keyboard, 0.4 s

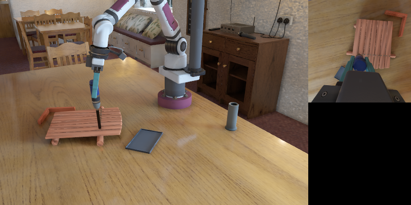R -224 364 910, -21 98 -2, -14 -1 99, 30. Camera 550, -1 41 91, 100 1 0

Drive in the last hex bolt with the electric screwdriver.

> x10
